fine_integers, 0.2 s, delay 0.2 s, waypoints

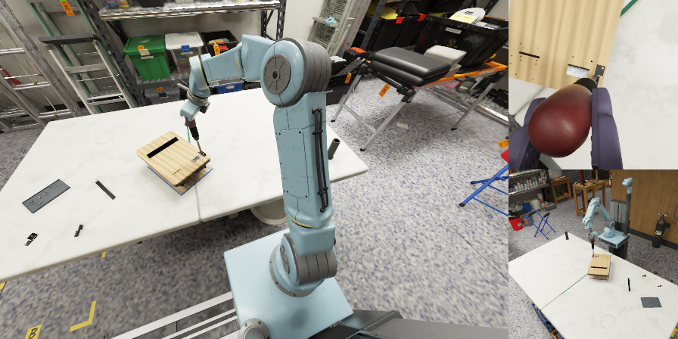R 622 193 288, 26 40 -88, 84 -54 0, 34. Base. Camera 11 159 674, 59 -21 -78, -34 -94 0
62223,19258,28822,-24883,-13584,-6294,3419,0,0,0

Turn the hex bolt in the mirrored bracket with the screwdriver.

62211,19334,28355,-24927,-13597,-6281,2579,0,35,1
